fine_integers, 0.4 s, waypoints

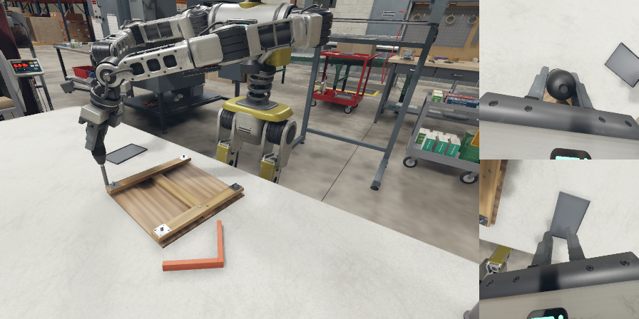R 409 -311 173, 0 0 -100, 58 -82 0, 24. L 571 -154 177, 22 -36 -91, -86 -50 -1, 36. Base. Camera 857 521 481, -73 -49 -48, -58 82 4
40927,-31050,17256,29904,9514,-3,2360,57143,-15382,17692,24939,-14337,5599,3559,0,0,0

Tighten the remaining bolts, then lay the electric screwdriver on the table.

40987,-31102,17197,29914,9516,-12,2360,56927,-15334,16940,24942,-14343,5390,2502,-15,-7,0
